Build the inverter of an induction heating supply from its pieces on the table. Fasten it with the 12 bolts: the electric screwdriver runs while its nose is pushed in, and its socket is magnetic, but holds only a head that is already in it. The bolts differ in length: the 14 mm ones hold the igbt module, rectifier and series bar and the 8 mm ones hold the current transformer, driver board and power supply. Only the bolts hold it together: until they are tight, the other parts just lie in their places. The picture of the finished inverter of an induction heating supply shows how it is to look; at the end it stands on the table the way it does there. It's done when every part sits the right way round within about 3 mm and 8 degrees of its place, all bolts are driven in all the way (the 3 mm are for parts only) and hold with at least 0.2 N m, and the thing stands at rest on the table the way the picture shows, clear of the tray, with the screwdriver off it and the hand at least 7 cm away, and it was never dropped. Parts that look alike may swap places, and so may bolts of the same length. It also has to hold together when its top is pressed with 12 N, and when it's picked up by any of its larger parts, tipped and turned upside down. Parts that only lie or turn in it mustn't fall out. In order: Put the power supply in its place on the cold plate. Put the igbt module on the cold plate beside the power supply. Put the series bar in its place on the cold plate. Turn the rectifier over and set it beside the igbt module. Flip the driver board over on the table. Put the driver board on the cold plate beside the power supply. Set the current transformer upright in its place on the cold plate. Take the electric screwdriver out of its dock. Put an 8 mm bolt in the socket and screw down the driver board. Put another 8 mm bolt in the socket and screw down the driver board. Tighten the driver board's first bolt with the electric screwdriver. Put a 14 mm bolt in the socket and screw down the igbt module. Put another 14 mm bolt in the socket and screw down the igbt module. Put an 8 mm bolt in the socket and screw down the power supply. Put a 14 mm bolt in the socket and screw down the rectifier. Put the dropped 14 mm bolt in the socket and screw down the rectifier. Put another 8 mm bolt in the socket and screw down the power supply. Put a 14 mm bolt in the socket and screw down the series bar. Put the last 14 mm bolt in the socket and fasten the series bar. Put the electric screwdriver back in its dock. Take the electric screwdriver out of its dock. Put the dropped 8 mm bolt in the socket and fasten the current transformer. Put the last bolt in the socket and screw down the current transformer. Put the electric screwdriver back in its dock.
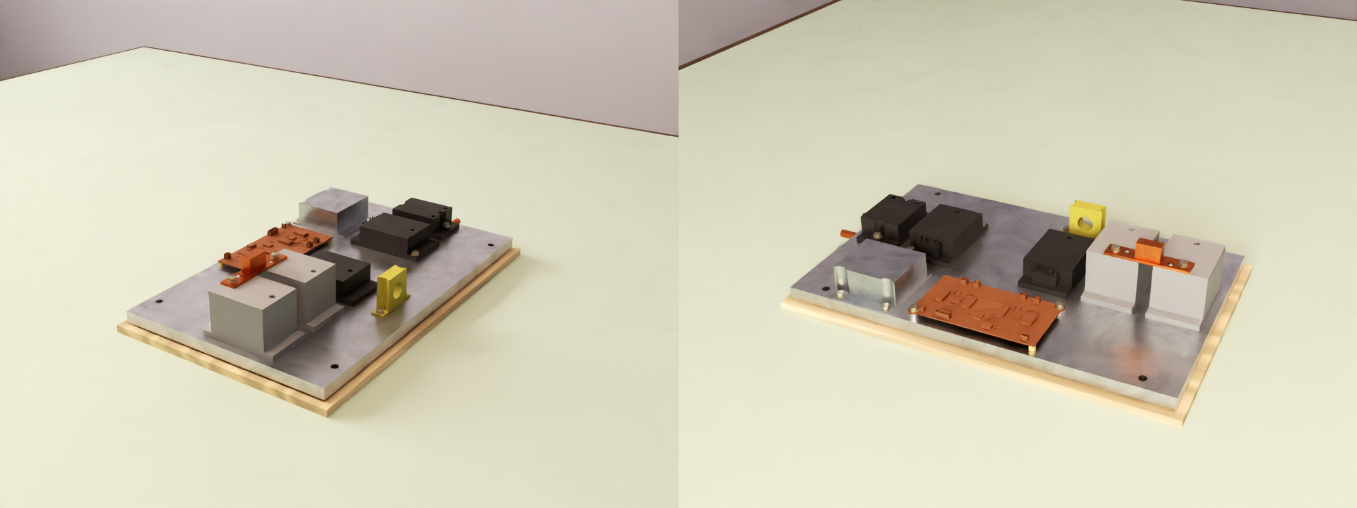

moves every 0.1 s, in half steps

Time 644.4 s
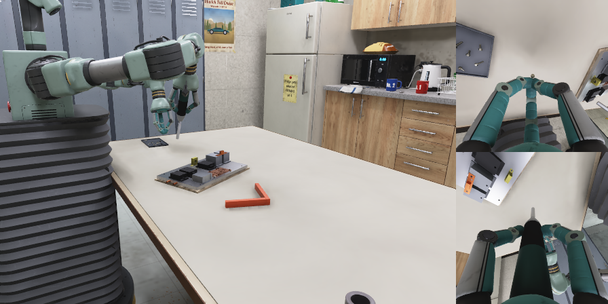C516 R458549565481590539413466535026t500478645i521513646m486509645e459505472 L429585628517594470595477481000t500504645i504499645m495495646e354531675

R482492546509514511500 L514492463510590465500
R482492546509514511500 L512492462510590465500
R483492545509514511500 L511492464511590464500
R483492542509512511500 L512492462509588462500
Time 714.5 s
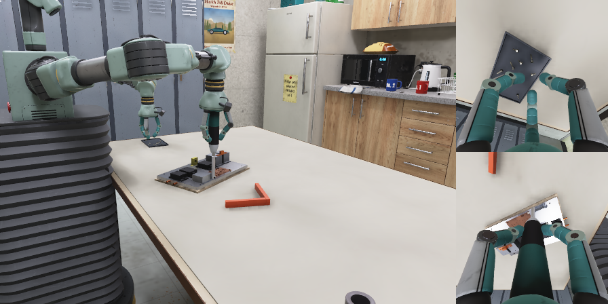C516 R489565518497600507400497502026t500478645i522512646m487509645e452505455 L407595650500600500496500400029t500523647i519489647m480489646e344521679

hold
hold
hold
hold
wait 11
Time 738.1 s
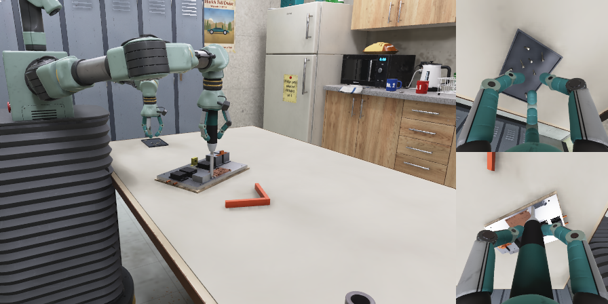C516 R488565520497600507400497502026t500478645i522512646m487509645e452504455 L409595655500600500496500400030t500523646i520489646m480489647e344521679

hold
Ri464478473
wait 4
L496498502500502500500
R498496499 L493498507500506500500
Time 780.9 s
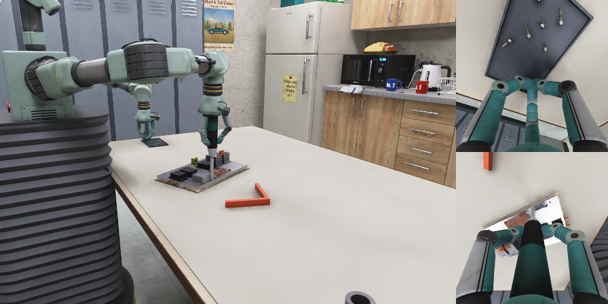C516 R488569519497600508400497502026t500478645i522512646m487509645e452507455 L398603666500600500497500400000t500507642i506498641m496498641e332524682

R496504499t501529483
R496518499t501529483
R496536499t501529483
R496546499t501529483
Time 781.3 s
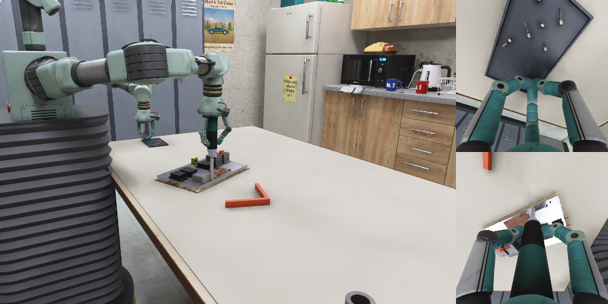C516 R487569520498600508400497502026t500478645i522512645m487509645e452507455 L398603666500600500496500400000t500507642i506498641m496498641e332524682

R497554498i463479473m532480472 L500500500
R500556497 Lm527515476
hold
hold
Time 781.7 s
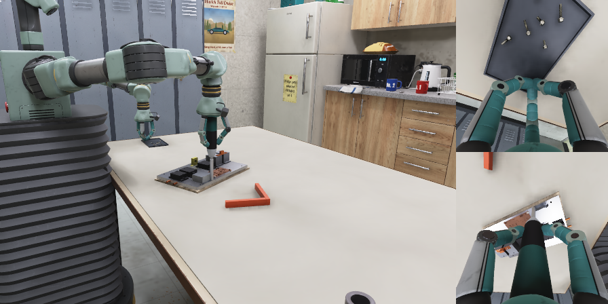C516 R487570520499600507400499502026t500478645i522513645m488510644e453508456 L398603666500600500496500400000t500507642i506498641m496498641e333525682

Lt500480486i475513478m525514478
Lt500483489i478511482m522512482
Li477512481
Lt500482488i476512480m523513480
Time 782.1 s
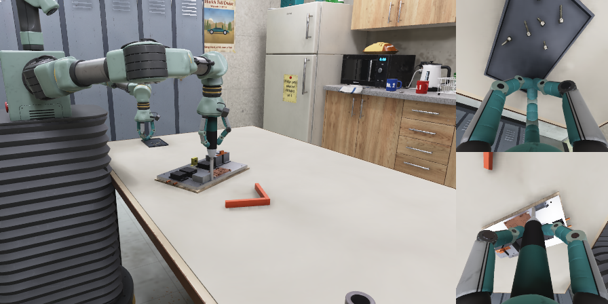C516 R487570520498600506400498502026t500479645i523513645m488510644e453508456 L398603666500600500496500400000t500507642i506498641m496498641e333525682

Lt500481487i475513479m524513479
Lt500482488i477512481m523512481
Lt500485491i481510486m519510486
Rm531479473 Lt500489494i485507490m515508490
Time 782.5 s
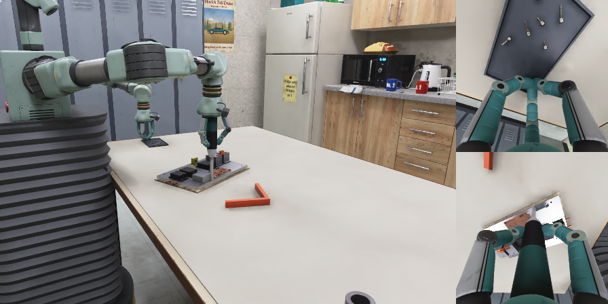C516 R487570520499600506400498502026t500479645i522513645m488510644e453508456 L398603666500600500496500400000t500508642i506498642m496498641e333525682

Lt500493497i489505494m510505494
Lt500496498i494502497m506503497
R499550492 L504498498t500499500i497499499m503501499
R499540492 L508498499t500501501i500498501m501500501
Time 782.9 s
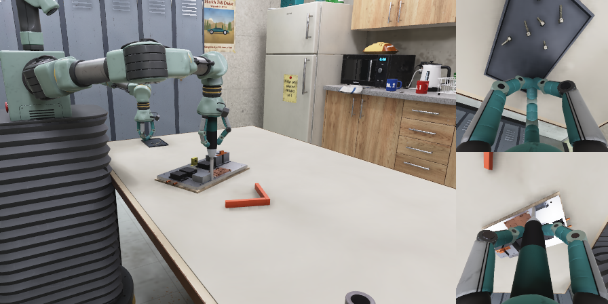C516 R487570520499600506400498502026t500479645i522513645m488510644e453508456 L398603666500600500496500400000t500508644i505498642m495497642e333525682

R499526492 L514498498
R499504492 L521498498i500499501
R500478493 L524498497t500499500i499500500
R499454494 L524498497i498500500m502501499
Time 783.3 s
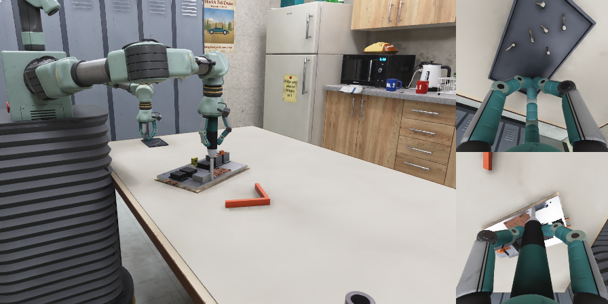C516 R488569520497600506400497502026t500478645i522513645m487510645e453507456 L401603666500600500497500400000t500509644i507497643m495497644e335525681

R498432496m532479472e494466501 L522496496
R495430497 L518496498
R496438499i464478473 L513498499t500499500i498501499
R496462499
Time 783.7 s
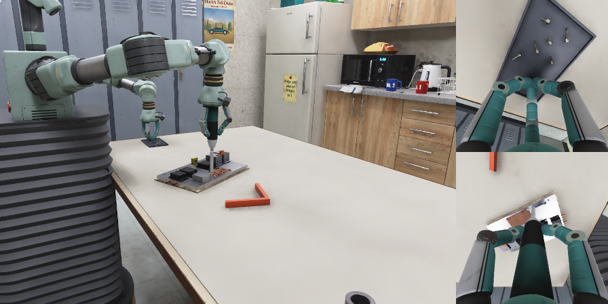C516 R488561519497600508400497502026t500478645i522513645m487509645e452503455 L404603666500600500497500400000t500508644i506497644m495497644e338525681

hold
hold
L500498500
L498492499
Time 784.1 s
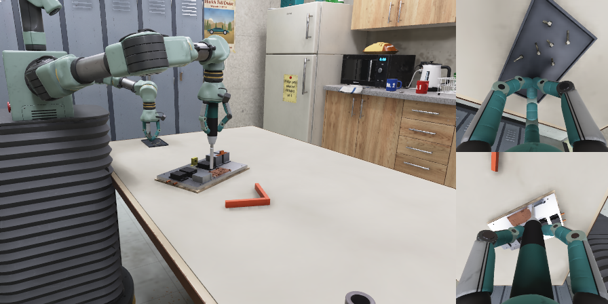C516 R488558519497600508400497502026t500478645i522513645m487509645e452502455 L405603666500600500497500400000t500508644i506497644m495497644e338525681

L498484499t500499500
L498472499t500501501i501499501m499499501
Rm532480471 L498464499t500507501i507495502m492495502
L498460499t500514501i513492502m486492502
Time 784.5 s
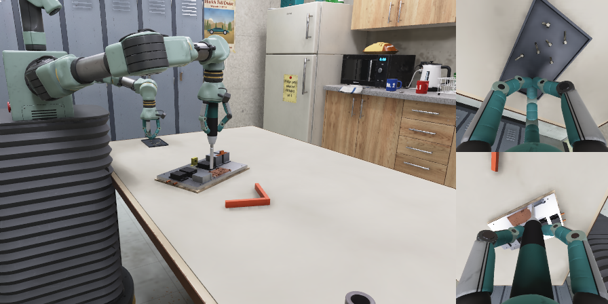C516 R488558519497600508400497502026t500478645i522513645m487509645e452502455 L405600666500600500496500400001t500510645i508496644m493496644e338523681

L497464500t500513501i512493502m487493502
L497474500
L497484500
hold
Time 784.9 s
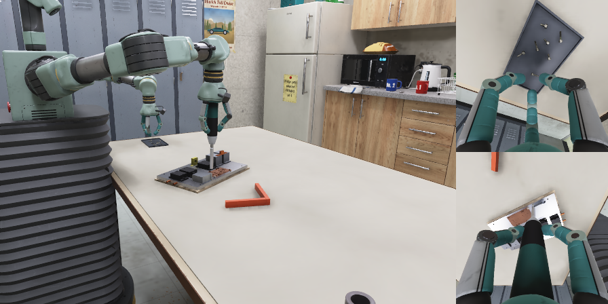C516 R488558519497600508400497502026t500478645i522513645m487509645e452502455 L405596666500600500496500400028t500523646i519489646m481489646e338521681

Lm499499500
hold
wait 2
Ri464477473
hold
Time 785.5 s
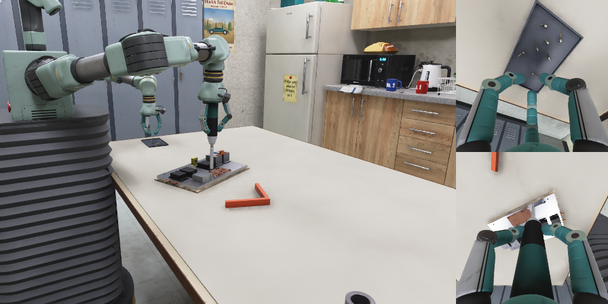C516 R488558519497600508400497502026t500478645i522513645m487509645e452502455 L405595666500600500497500400029t500523646i519489646m480489646e338520681

hold
hold
hold
hold
hold
hold
hold
hold
hold
hold
hold
hold
Rm532481471
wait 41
Ri464477474
hold
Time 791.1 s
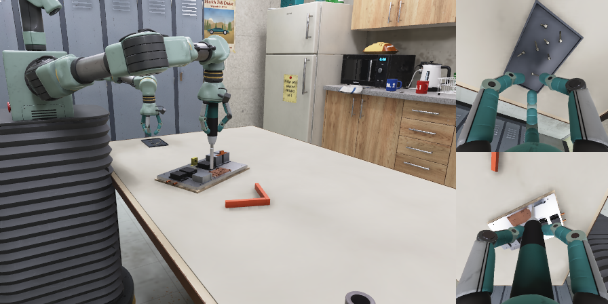C516 R488559519497600508400497502026t500478645i522513645m488510645e452502455 L405595666500600500497500400029t500523646i519489646m480489646e338520681

hold
hold
Lt500495500i495503500m504503500
L497498500500494500500t500493500m506503500
L496498499500486500500t500491496i488507494m512507494
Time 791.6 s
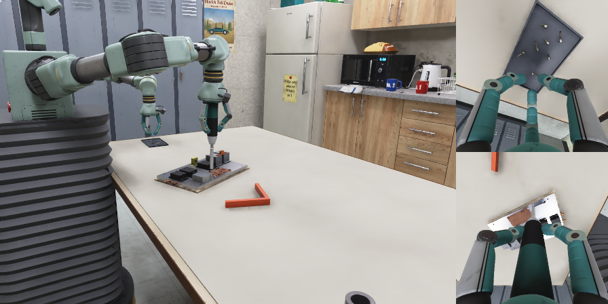C516 R488559519497600508400497502026t500478645i522513646m488510645e452502455 L405595666500600500497500400022t500519646i516491647m483490646e338521681

L495500497500472500500t500480489i475514483m525514483
L493500495500460500500t500472482i466519471m533519472
L493502495500446500500t500478486i474515477m526515478
L492502494500434500500i475513479m524513480
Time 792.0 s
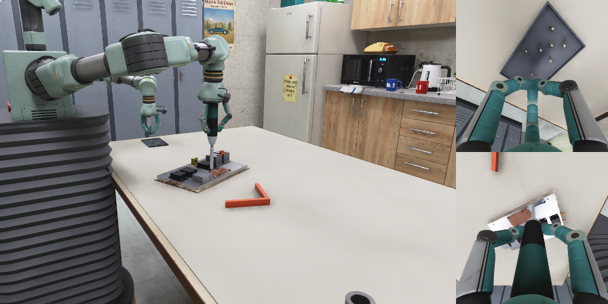C516 R488559519497600508400497502026t500478645i522513646m488510645e452502455 L405596665500600500516500401000t500507641i505498640m495498639e337522681

Ri464478473 L492502494500424500500
L490504493500418500500m524513480
L490504493500416500500t500480487i475514478m525513479e497512500
L489504495500416500500
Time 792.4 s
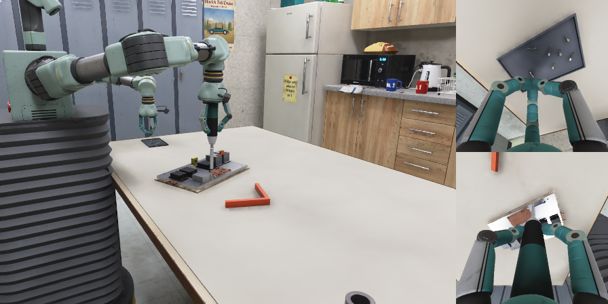C516 R488559519497600508400497502026t500478645i522513646m488510645e452502455 L404596664499600500551500414000t500507641i505498640m495498640e336524681

L491504496501418498500t500480486i474514477
L492502494501422498500t500479486m525514478
L493502495500434500500
L493502495500446500500m526514478
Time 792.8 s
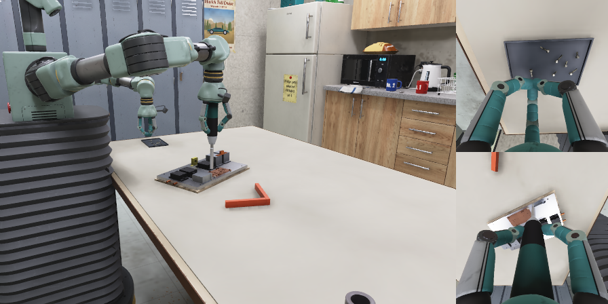C516 R488558519497600508400497502026t500478645i522513646m488510645e452502455 L402597663500600500585500448000t500507642i505498641m495498640e335526681

L495500497500460500500t500479485i473514476
Rm532480471 L495500497500472500500m526514477
Li473514476m526514477
Lt500479486i474514477m525514478
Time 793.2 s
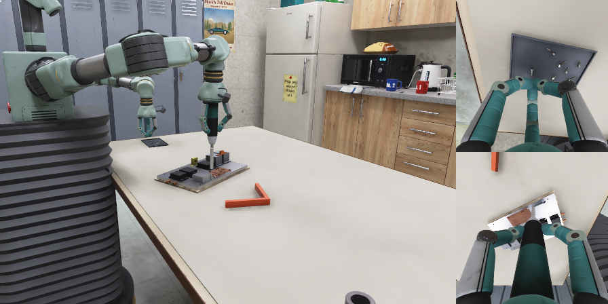C516 R488558519497600508400497502026t500478645i522513646m488510645e452502455 L402598663500600500593500465000t500507642i505498641m495498641e335527681

Lt500480486
Li474514478m525513479
Lt500480487i475513479m524513480
Lt500481487
Li476513479m524513480
Lt500481487i476513480m523512481
Lt500482488i477512481m522512482
Lt500482489i477512482m522511483
Lt500483489i478512482
Lm521511483
Lt500484489i479511483m521511484
Lt500484490i480511484m520510485
Lt500485491i480510485m519510486
Li481510486
Lt500486491m518509487
Lt500486492i482509487m518509488
Lt500487492m517509488
Li483509488m516508489
Lt500488493i484508489m515508489
Li485508490m515507490
Lt500489494i485507490m514507491
Li486507491m513507491
Lt500490494m513506492
Lt500490495i487506492m512506493
Lt500491495i488506492m511505493
Li489506493m511505493
L499500502500502500500t500492496i490505494m510505494
L499504502501506498500t500493496i491504495m509504495
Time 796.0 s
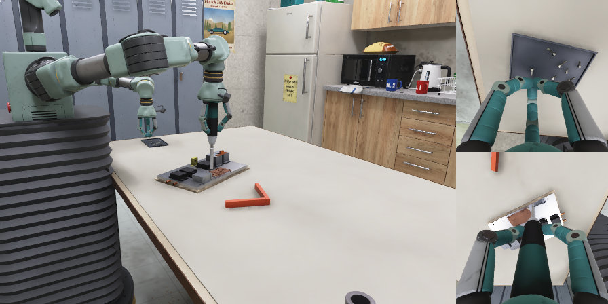C516 R488559519497600508400497502026t500478645i522513646m488510645e452502455 L402598663500600500594500465000t500508644i506498643m494498643e335527681

L500512503500510497500t500494497m508504496
L500520503500514497500t500504502i505496503m495496503
L500524503500512500500m496497503
L499522502500508500500m496497503
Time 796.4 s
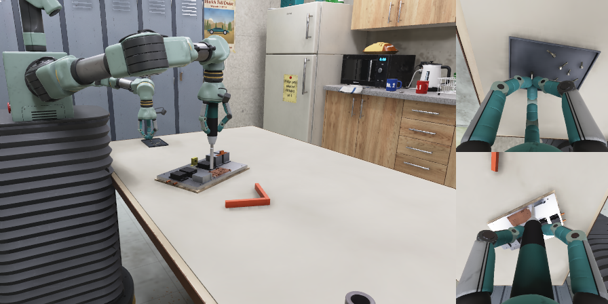C516 R488558519497600508400497502026t500478645i522513646m488510645e452502455 L402601664500600500591500459004t500511646i508495645m492495645e335528681

L498518499
L497512500
hold
L497502500
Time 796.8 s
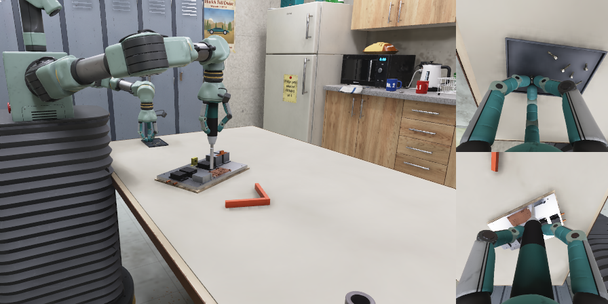C516 R488559519497600508400497502026t500478645i522513646m488510645e452502455 L402603664500600500591500458008t500512646i510494646m490494646e335530681

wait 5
Lt500500501
hold
Lt500498501i499501501m502500501
Lt500495500i497502500m504502500
L497502500t500495500i496502500m504503500
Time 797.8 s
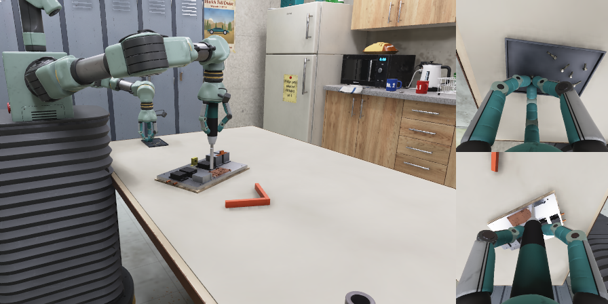C516 R488559519497600508400497502026t500478645i522513646m488510645e452502455 L403603664500600500591500458003t500508647i509495647m492495647e335530681

Lt500494500i495503500m505503500
hold
Lt500495498i495503497m505504497
Lt500483490i480512486m520513486
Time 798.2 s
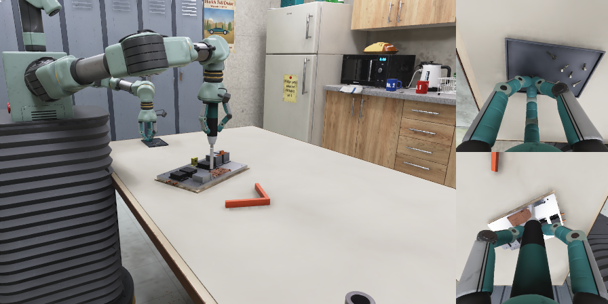C516 R488559519497600508400497502026t500478645i522513646m488510645e452502455 L403603663501600500591499458000t500506648i507496647m494496647e335529681

Lt500474482i470517474m530518473
Lt500468475i464520464m538522461
L497498500
R497494500 L497492500t500473480i468517470m534521468
